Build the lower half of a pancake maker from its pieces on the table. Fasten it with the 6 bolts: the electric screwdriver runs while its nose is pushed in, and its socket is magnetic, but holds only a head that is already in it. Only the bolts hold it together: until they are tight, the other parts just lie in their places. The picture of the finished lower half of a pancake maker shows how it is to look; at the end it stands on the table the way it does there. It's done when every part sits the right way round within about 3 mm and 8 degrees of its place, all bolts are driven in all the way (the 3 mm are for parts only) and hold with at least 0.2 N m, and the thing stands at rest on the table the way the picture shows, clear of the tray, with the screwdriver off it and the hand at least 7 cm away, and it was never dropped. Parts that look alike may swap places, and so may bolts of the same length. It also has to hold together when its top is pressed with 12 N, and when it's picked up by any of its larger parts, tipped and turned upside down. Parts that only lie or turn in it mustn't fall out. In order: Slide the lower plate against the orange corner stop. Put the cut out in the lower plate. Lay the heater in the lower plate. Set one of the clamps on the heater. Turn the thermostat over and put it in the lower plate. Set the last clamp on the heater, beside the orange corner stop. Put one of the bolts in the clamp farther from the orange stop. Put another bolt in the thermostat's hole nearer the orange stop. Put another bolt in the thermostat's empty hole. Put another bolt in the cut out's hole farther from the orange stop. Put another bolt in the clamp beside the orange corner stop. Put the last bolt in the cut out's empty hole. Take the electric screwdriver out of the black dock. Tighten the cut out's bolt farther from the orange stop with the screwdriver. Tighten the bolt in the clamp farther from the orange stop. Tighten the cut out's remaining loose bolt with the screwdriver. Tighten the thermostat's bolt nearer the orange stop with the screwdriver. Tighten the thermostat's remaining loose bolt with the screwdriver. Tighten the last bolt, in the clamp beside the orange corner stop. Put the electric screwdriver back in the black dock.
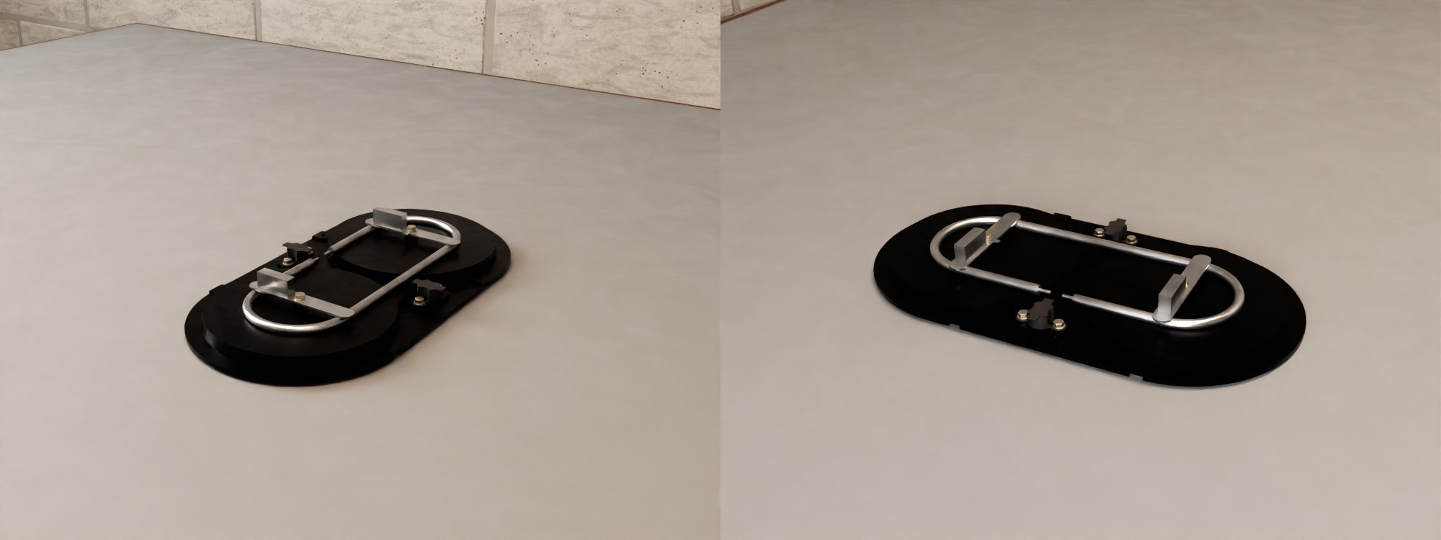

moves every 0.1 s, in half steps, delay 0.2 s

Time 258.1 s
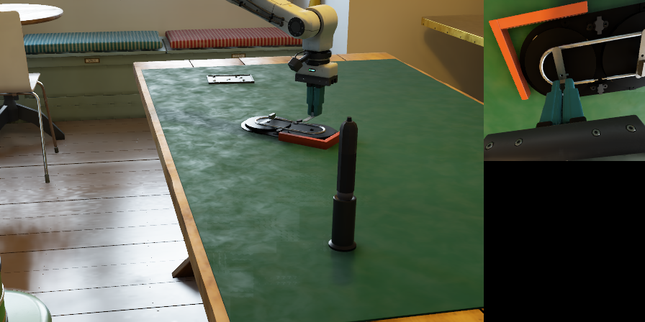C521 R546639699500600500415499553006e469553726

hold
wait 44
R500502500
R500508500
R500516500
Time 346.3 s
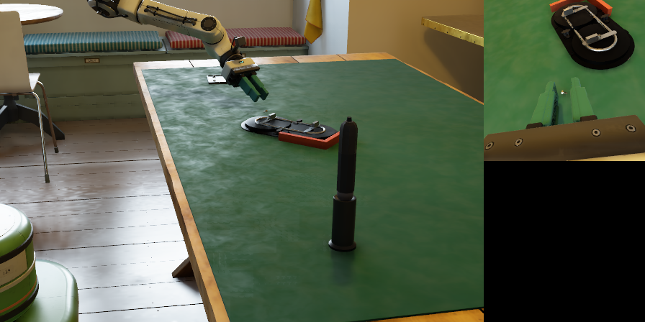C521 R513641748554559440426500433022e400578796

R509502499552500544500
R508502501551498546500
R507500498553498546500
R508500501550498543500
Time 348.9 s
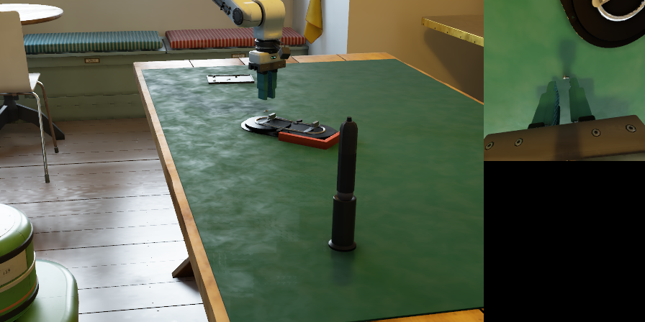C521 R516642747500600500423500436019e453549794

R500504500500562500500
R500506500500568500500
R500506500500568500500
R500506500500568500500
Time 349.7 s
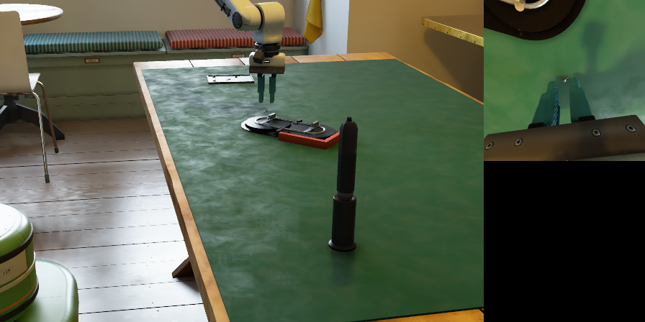C521 R516644747500600500401500516019e457543793

R501504498500568500500
R498508499500568500500
R500506500500568500500e503498499
R500504500500562500500e492516503
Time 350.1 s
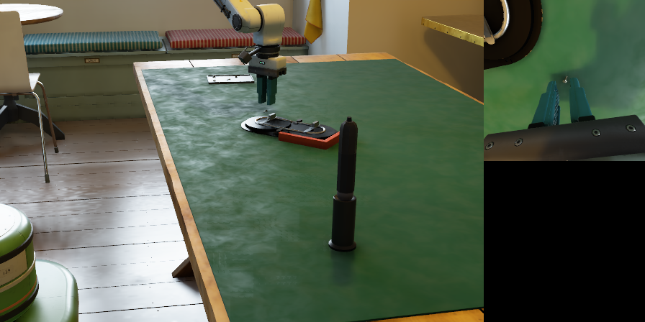C521 R516646747500600500425500566019e458543792

R500506500500552500500
R500502500500540500500
R500500500500528500500
R498500499500514500500
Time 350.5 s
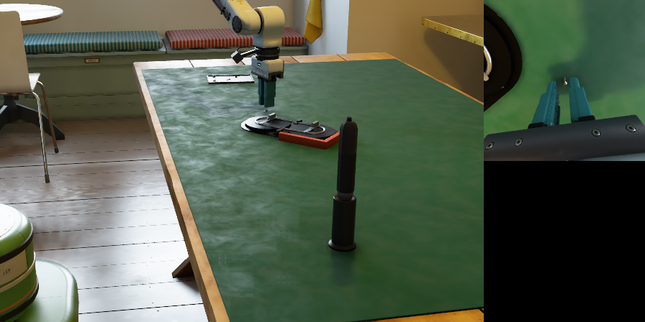C521 R516647747500600500458500591019e457544792

hold
hold
hold
hold
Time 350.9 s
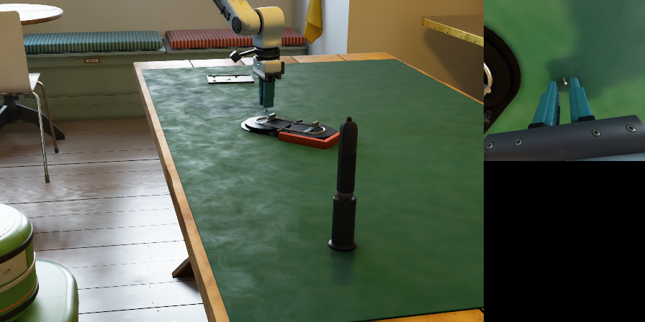C521 R516647747500600500466500594019e458544792

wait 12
R500500500500500500493
R500502500
R500504500500498500500
R498506499500494500500
R498508499500490500500
R500510500500492500500
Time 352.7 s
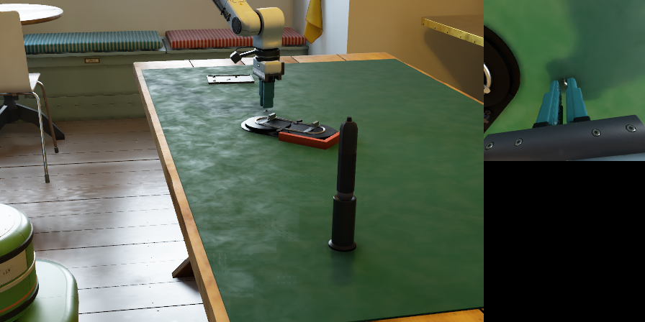C521 R516648747500600500465500594012e458545792

R502512501500494500500
R500512500
R500510500
R500506500
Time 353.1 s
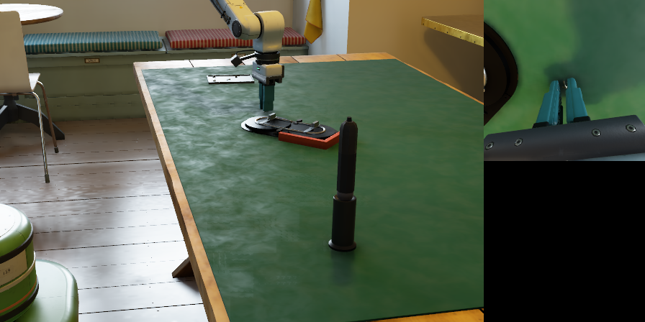C521 R516650747500600500460500592012e458547792

hold
R498500499
hold
hold
R500500500500500500497
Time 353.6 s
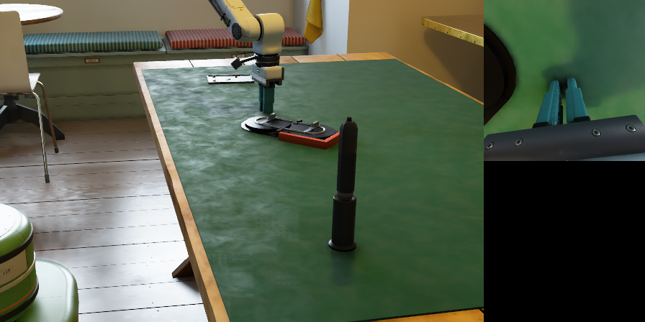C521 R516651747500600500460500592012e458547791

R500500500500500500507
hold
R500498500500500500507
hold
hold
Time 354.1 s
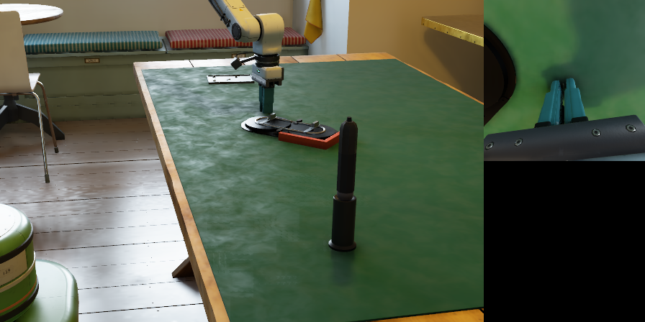C521 R516651747500600500460500592009e458547791

hold
R500500500500500500507
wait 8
R498498499
R500492500
R500486500
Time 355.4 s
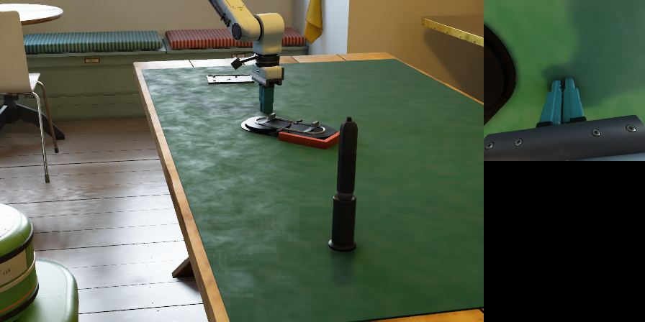C521 R516651747500600500460500592006e458547791

R499478502500496500500
R499474502500488500500
R499476502500474500500e488498508
R497482501500460500500
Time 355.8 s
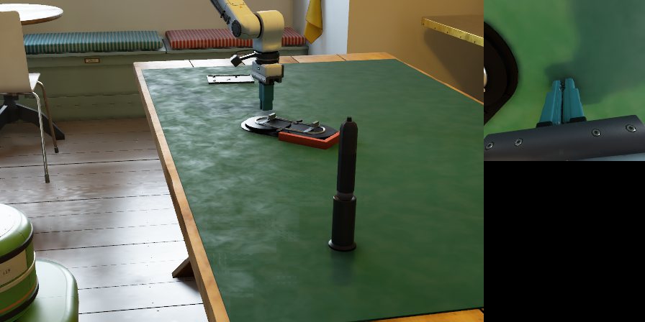C521 R516648747500600500458500591006e457545792

R495490502500444500500
R493498502500434500500
R491502501500430500500
R493502502500428500500
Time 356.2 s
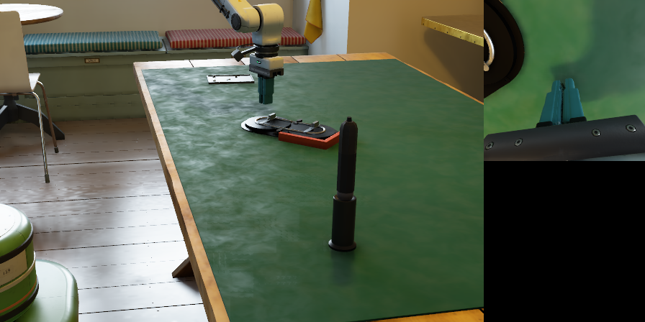C521 R516645748500600500436500577006e455546794

R493502502500428500500
R493504502500426500500
R493502502500426500500e477534504
R493502502500426500500
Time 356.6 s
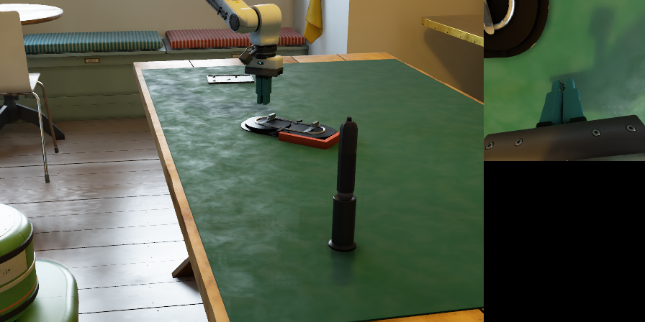C521 R514645748500600500407500536006e451551795

R492504503500428500500
R494504504500428500500
R493504502500430500500
R493504502500436500500
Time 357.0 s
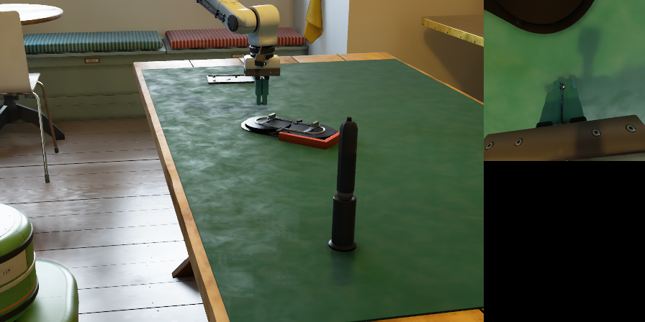C521 R513646749500600500401500483006e447557795

R496510500500448500500
R498514499500460500500
R498516499502476501500
R500516500503490499500
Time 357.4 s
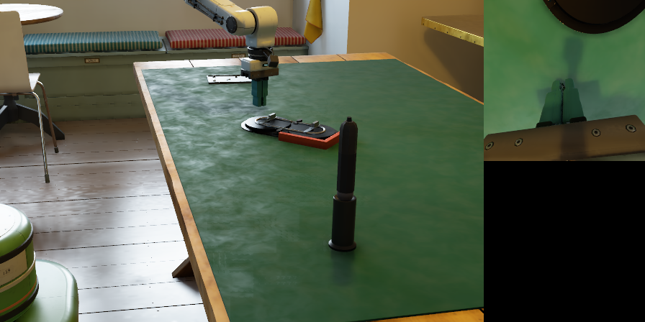C521 R511648749500600500421500439006e443564795

R498514499500498500500
R498508499
hold
R500500500
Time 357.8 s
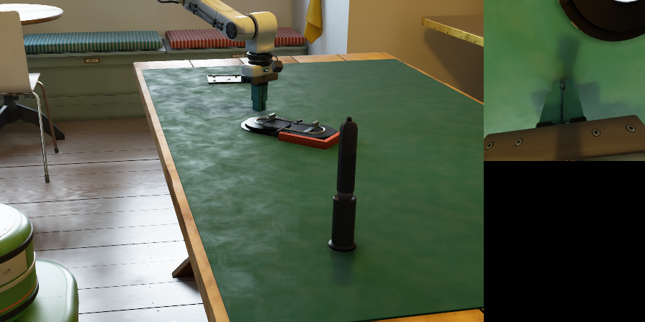C521 R511651749500600500426500433006e443566794

hold
hold
R500500500500498500515
R500500500500498500508
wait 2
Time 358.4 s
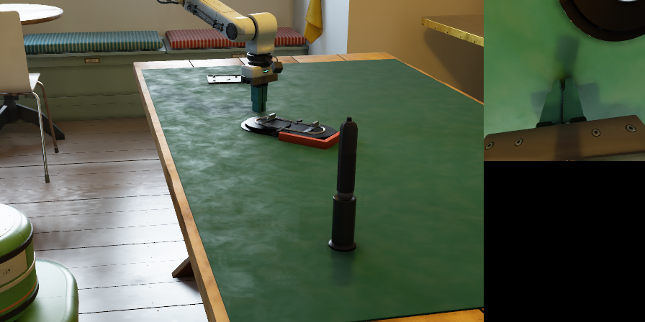C521 R511651749500600500426500432006e443567794

hold
hold
hold
hold
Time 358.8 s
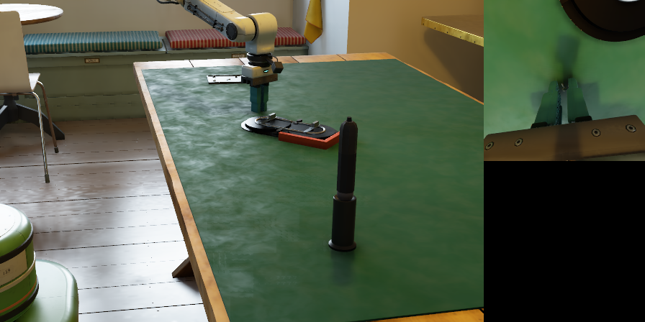C521 R511651749500600500426500432014e443567794

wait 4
R500498500499500497500
R500494500494500493500e478508507
R500490500485500488508
R501490498470502473500
R501492498457502462500
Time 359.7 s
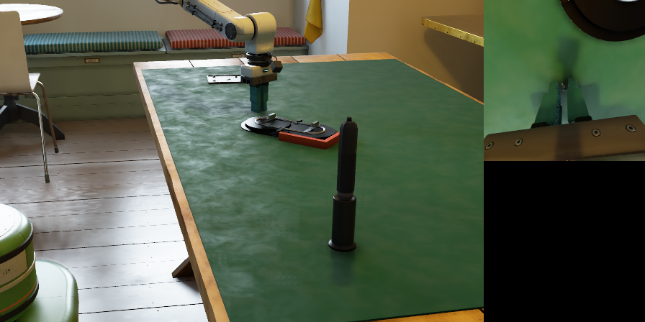C521 R511651749502600499426500432014e441567794

R499492497450500457500
R501494496449500454500
R502494494449500454500
R503492497449500454500e409542480
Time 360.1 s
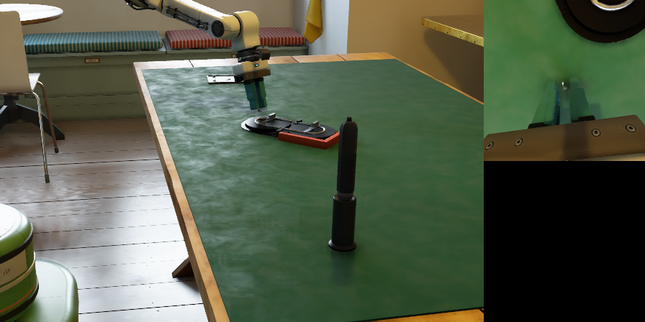C521 R511649749524593472426500433022e420574798

R503492499449500454500
R502494501452498458500e439560457
R502494501460498465500
R501494498470500473500
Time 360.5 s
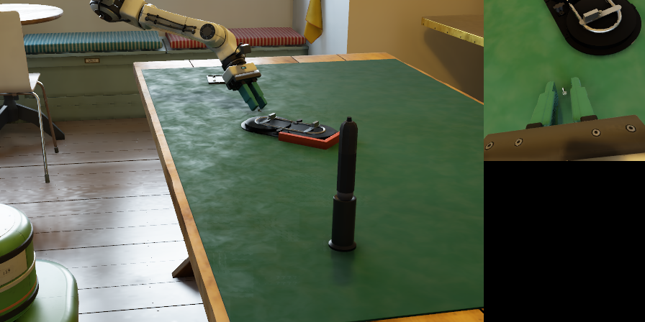C521 R512648748553560441426500433022e398586791

R499496497485502483500
R499498497494502493500
hold
hold
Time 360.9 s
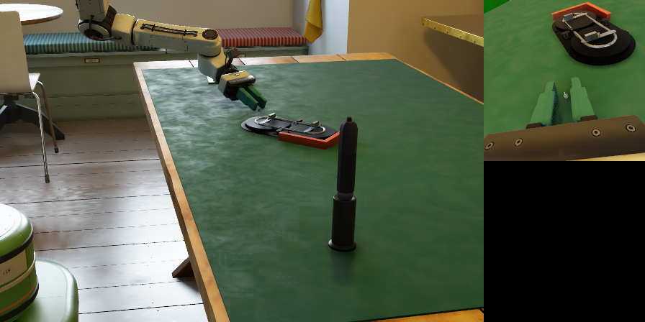C521 R512647748562539432426500433022e394595783

hold
hold
hold
hold
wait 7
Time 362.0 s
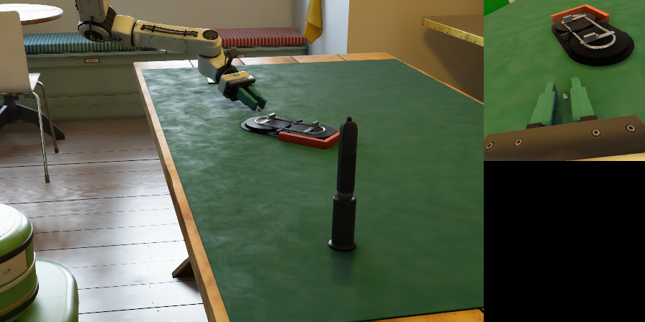C521 R512647748562539432426500433022e395595783

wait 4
R500500500500498500500
R501504503498482499500
R500506504497462497500
R499502502497466497500
R498498499499484497500
R500500500
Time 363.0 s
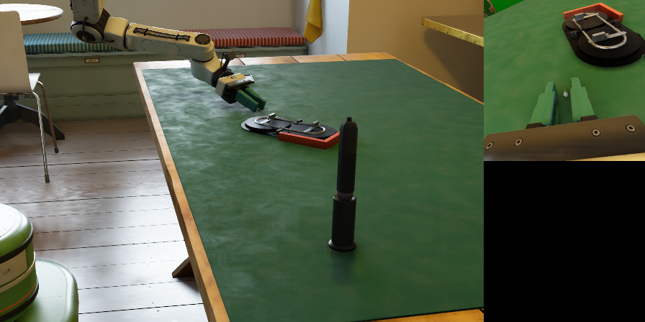C521 R512648748573537442438500422022e390596782

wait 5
R500500500500500500497
R500500500500500500496
R500498500500500500509
hold
hold
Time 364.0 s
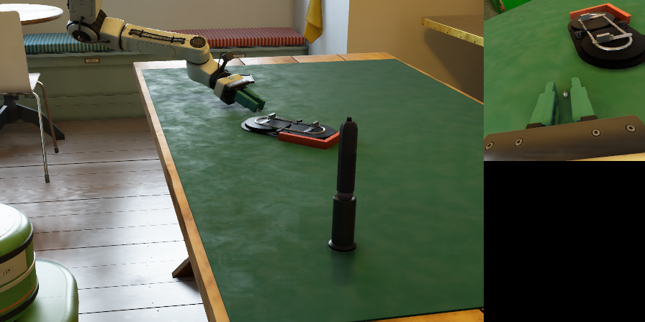C521 R512648748575537445441500420022e387596781

R500500500500500500497
R500500500500500500497
hold
hold
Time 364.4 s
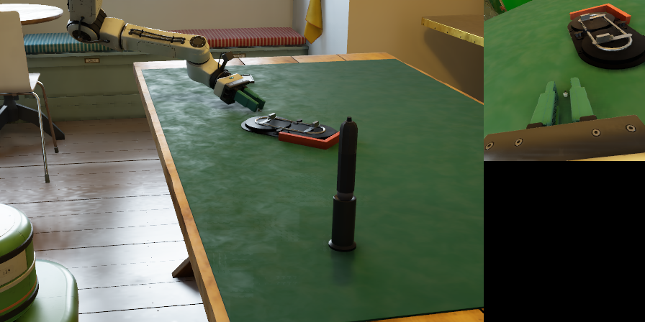C521 R512648748575537445441500420021e387595781

R500500500500500500497
R500500500500500500497
hold
hold
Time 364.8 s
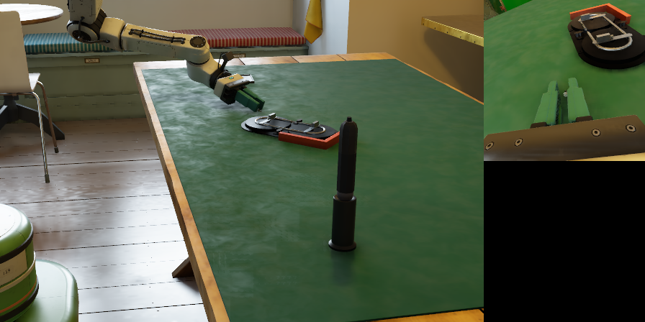C521 R512648748575537445441500420015e388595781

R500498500500500500497
hold
R500500500500500500497
hold
